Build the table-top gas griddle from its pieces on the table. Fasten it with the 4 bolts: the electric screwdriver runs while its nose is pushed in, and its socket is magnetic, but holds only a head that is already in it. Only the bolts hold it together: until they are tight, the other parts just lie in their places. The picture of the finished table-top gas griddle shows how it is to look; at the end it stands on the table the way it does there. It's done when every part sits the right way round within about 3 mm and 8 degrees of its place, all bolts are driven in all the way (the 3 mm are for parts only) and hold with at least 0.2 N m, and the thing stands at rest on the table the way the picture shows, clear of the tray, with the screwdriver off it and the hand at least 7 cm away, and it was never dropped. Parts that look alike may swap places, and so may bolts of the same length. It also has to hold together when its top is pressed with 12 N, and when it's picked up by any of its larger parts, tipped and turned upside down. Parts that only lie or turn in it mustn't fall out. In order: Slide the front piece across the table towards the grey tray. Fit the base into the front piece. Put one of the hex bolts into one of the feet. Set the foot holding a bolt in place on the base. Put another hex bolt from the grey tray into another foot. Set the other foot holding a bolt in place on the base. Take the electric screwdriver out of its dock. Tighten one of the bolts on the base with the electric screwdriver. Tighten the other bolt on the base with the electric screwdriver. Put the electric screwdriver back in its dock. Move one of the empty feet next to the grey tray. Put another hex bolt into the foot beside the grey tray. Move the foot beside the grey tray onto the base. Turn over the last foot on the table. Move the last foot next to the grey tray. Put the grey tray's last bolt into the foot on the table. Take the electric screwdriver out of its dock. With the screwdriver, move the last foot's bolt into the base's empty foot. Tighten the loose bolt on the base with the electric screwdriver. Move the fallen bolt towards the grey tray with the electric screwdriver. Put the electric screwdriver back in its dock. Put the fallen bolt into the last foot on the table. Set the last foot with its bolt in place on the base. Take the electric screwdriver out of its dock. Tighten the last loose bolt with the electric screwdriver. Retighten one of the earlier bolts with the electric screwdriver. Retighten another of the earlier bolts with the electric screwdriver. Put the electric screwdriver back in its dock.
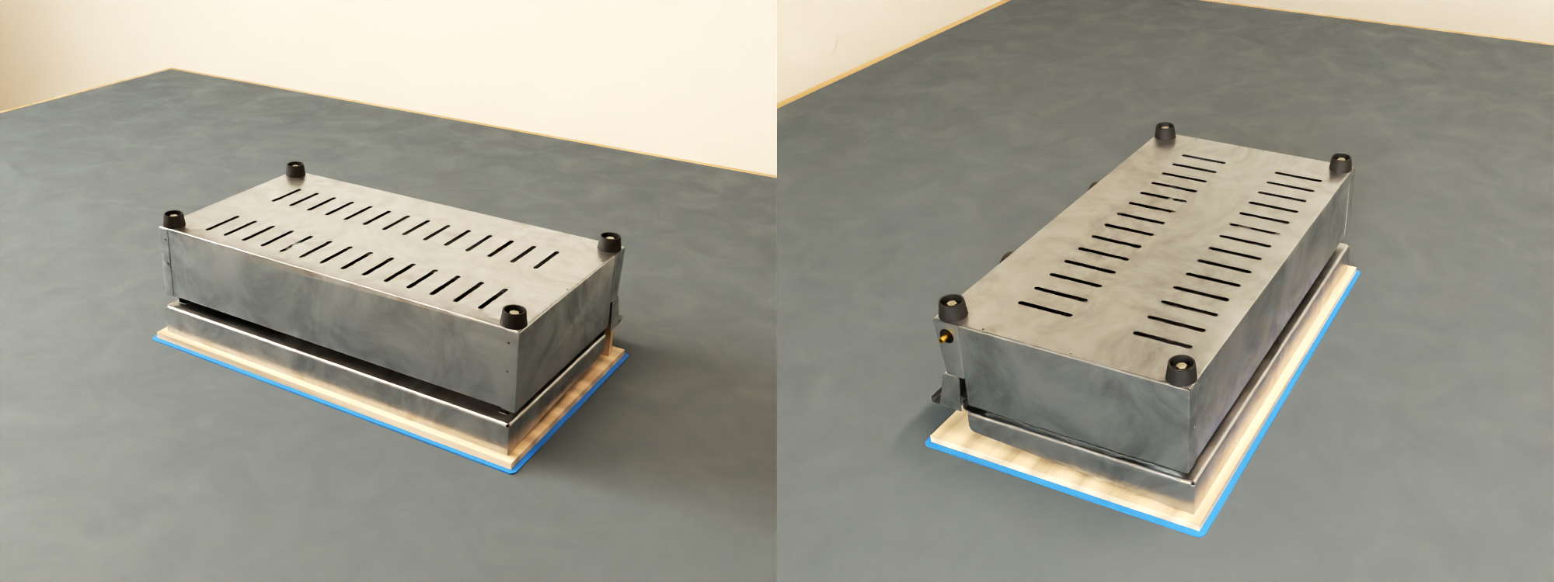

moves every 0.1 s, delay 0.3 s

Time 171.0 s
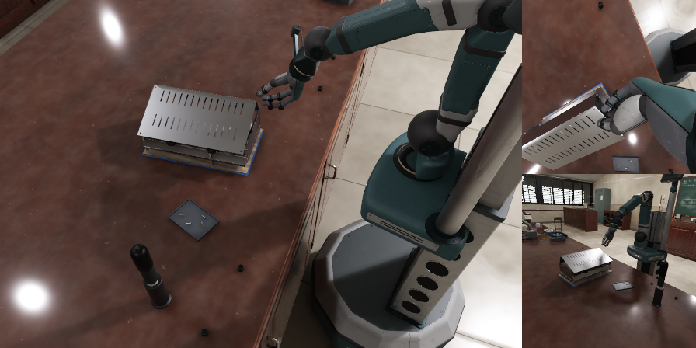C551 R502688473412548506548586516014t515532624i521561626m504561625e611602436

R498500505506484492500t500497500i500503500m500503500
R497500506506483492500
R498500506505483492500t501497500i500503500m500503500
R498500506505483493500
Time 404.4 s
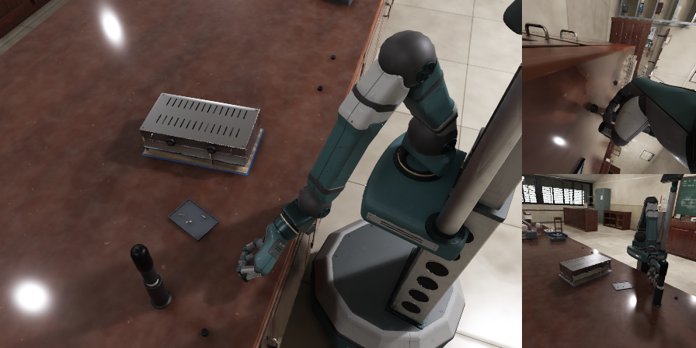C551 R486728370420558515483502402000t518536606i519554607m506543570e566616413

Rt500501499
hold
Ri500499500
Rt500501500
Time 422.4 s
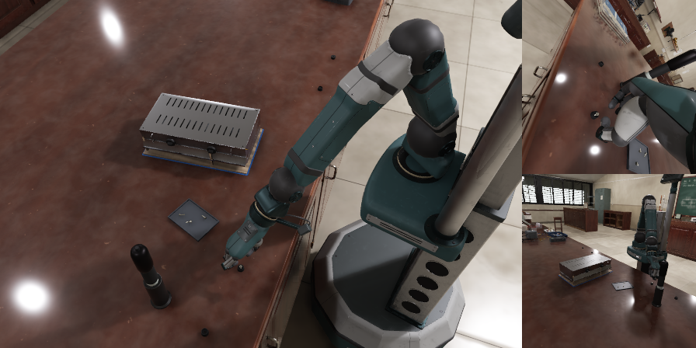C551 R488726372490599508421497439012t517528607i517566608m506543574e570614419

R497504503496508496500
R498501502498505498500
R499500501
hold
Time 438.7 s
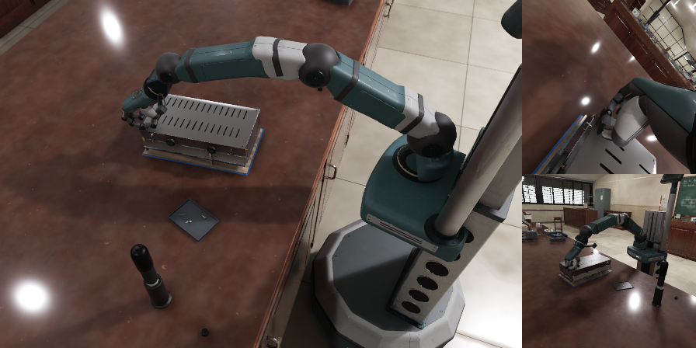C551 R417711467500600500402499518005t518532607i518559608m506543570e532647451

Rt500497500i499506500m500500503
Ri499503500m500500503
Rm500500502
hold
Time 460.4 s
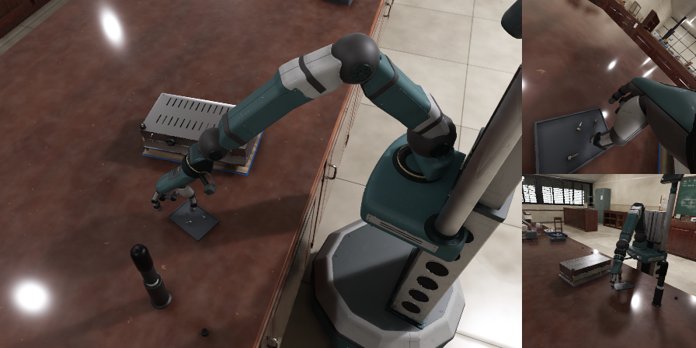C551 R442727408496600492400496494047t515504623i515589624m506543574e546628429

R489504490504494504500
R496508496
R500507499
R500504500500500500500
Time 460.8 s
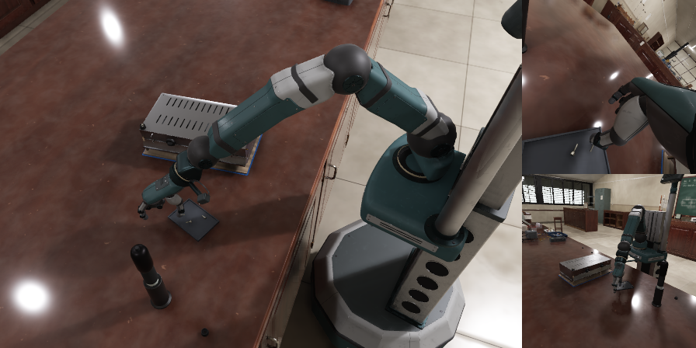C551 R436727403491600498402491482047t515504623i515589624m506543574e543632426

hold
hold
hold
hold
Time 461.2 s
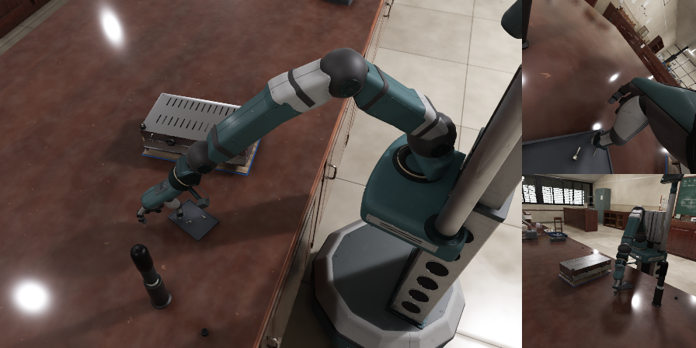C551 R435729403490600498402490482047t515504623i515589624m506543574e542633426

hold
R500500500
R500501500
hold
Rt499500500
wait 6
R500501499
hold
hold
hold
Rt500500499
hold
hold
Rt500501500
Rt499501500
R501499502
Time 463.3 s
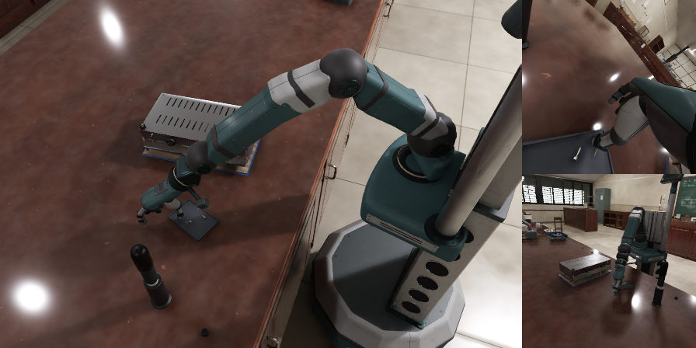C551 R436730403490600498402490482047t514504622i515589624m506543574e542633426

R502499505500501501500t498501501
R502499508t500500501
R500499508500502500500t502500501
R498500508
R498500508500501500500t502500500
R500500508500501500500
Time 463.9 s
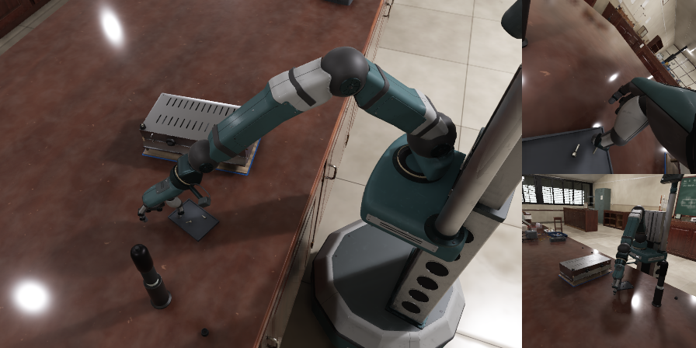C551 R436729405490599498402490483047t513505623i515589624m506543574e542632427

R501499508500501500500
R502500508500501500500
R502500507500501500500
R503500506
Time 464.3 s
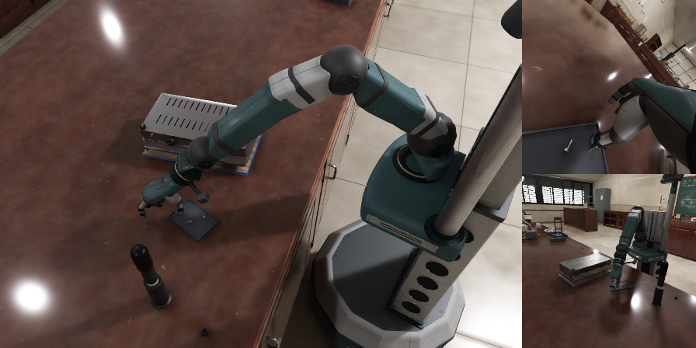C551 R436729408490599499402490485047t515505623i515589624m506543574e542632428

R503500505500501500500
R503500504t498500500
R503500504t500499500
R502499503t499500500
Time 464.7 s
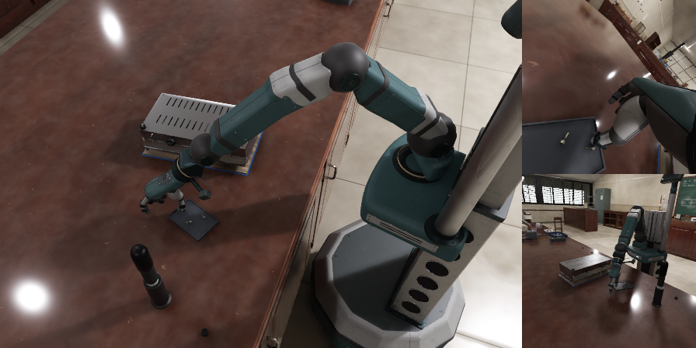C551 R437729410490599499402490486047t515505623i515589624m506543574e543631429

R502499502t498500500i500500499
R501497501499501500500t501505495i501491487
R501492500t502511487i501489484
R507492503498503498500t502510484i501490487
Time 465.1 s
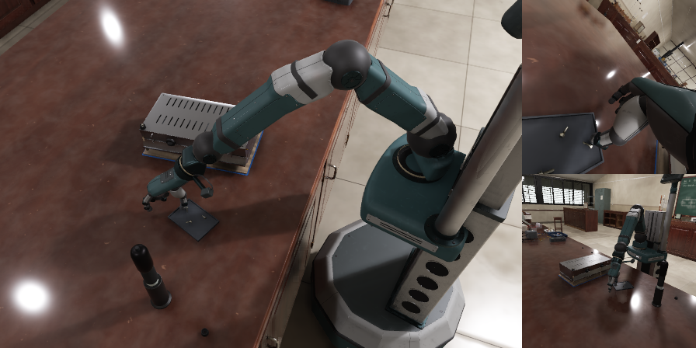C551 R438729412490599499401490487047t514504623i515589624m506543574e544630429

R515496507496506496500t501509488i501491495
R521500510494509495500t501510495i501491499
R523501510493510494500t501511499i501488500
R521501509494509494500t501510500i500495500
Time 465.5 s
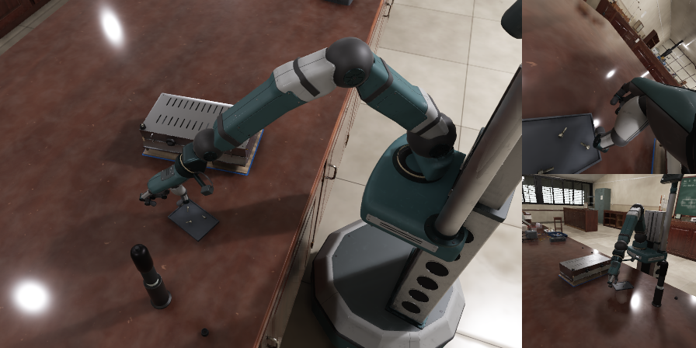C551 R441727413492600496401492492027t516517608i516574608m506543574e546628430

R518502508495508495500i501495500
R512502505497505497500t501504500
Rt500496499i501496499
Rt500504496i501490495m500500498
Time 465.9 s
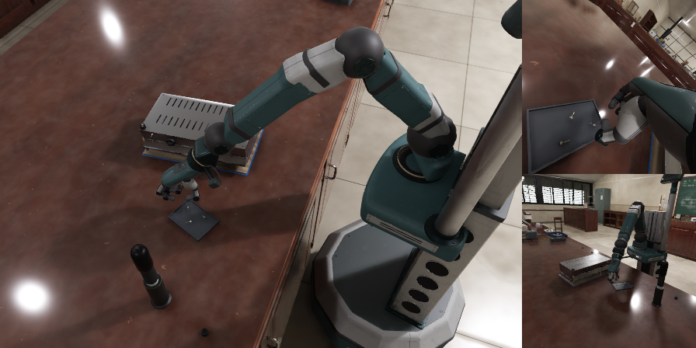C551 R449727416498599489400498504012t517528607i517565608m506543574e550624432

R500500500500500499500t501513493i503485491m500500497
Rt502516493i503486492m500500497
Rt500497503i498508505m500500502
Rt499494504i498512507
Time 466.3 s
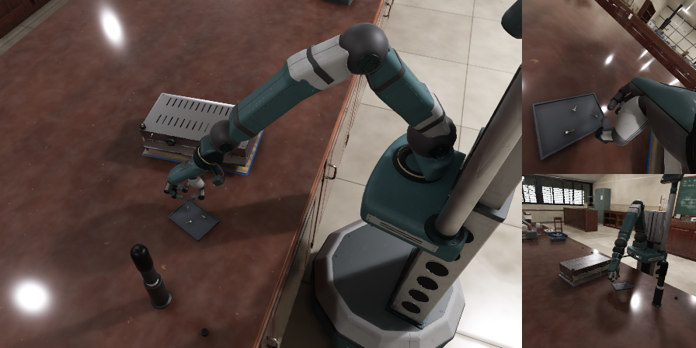C551 R451728417499599487400500507004t517531605i519557605m506543573e551623432

Rt499494504i498510505
hold
hold
hold
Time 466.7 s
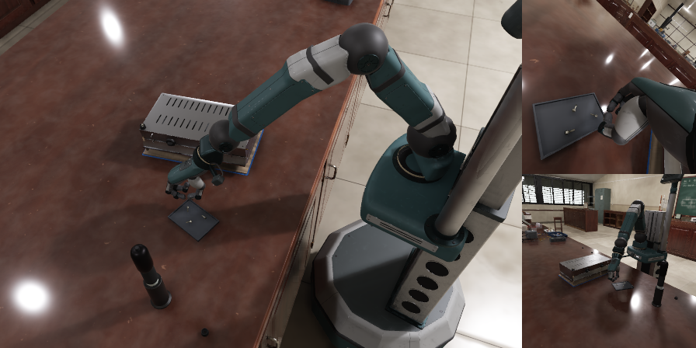C551 R451728417500599487400501507004t518533606i518561608m506543574e551623432

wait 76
R500502498t500502499i500499499
R500507494501498500500t501505498i501495498m500500498
R499511491502496500500t501509496i501492496m500500497
R499513491502496500500t501511495i502490495m500500497
R499512493501497500500t501507497i501493497m500500497
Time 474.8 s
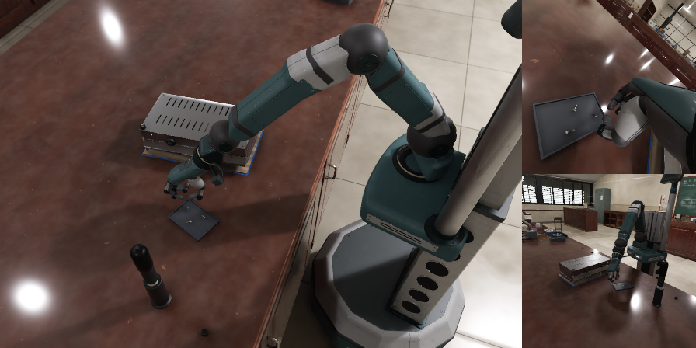C551 R451729416500599487400501506003t518534606i518560607m507543574e550624432

R500511496t500494504i499506504m500500502
R500507498m500500502
Rt499494503
R500501500m500500502
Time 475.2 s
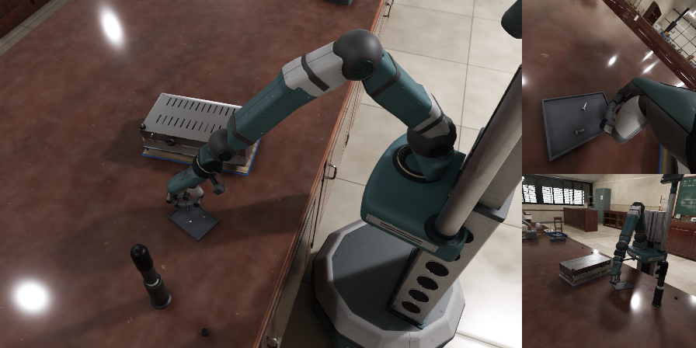C551 R451733413501599489400501502000t518541603i519553604m507543570e548626430

hold
hold
Rt500504500i500497501
Rt500506500i500496501
Rt500505500i500495500
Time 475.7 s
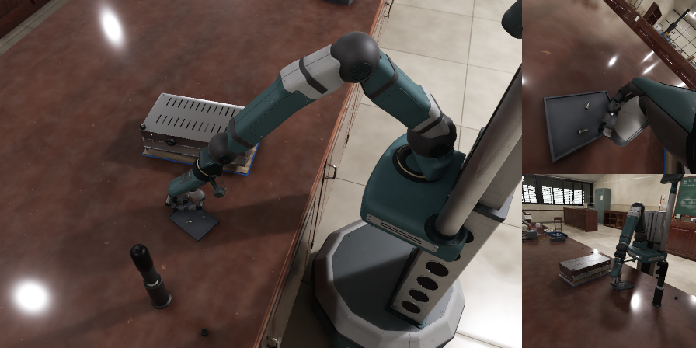C551 R451734413501599489400501502002t518535607i519559607m507543574e547627430

Rt500503499i501494499
Rt500503500
Rt500503500
Rt500500499
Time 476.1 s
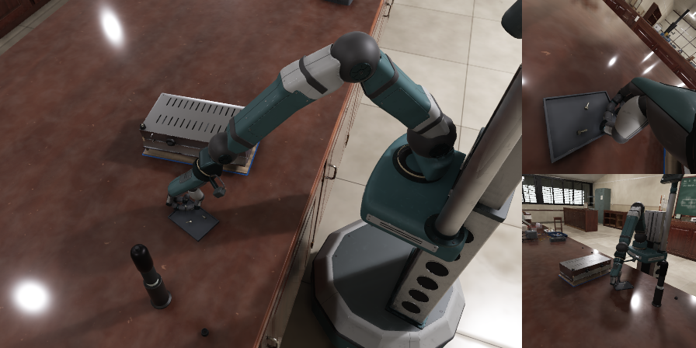C551 R451734413500599489400501502000t518540607i519554608m507543574e547627430

Rt500501498i500497498m500500497
hold
Rt501503498i501497498m500500497
Rm500500497
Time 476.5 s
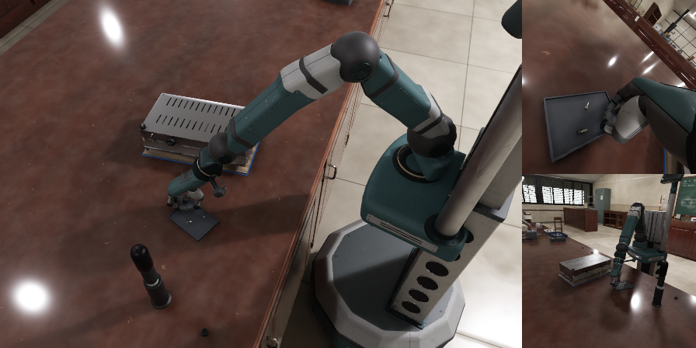C551 R451734413500599489400501502000t517540606i519553608m507543573e547627430

Rm500500497
Rt500503499i500497499m500500497
Rm500501498
R500500500m500501498
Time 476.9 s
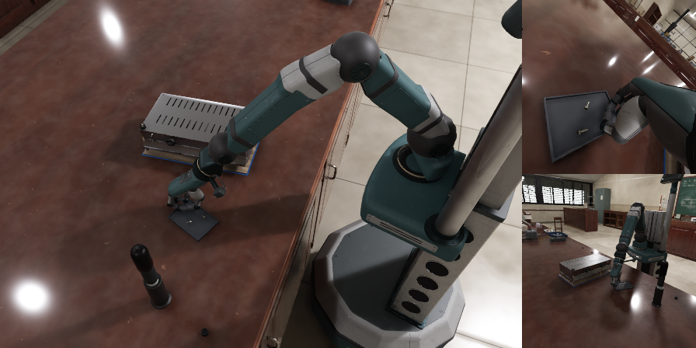C551 R451734413501599489400501502000t518540606i520553608m507543569e547627430

R500499500
R500497500
R500494500
R500491500
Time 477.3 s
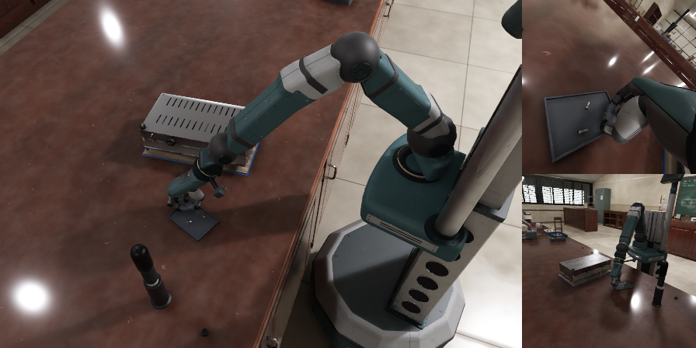C551 R451734413501599489400501502000t518540606i519553608m507544566e547627430

R500490500
R500491500
hold
R500498500
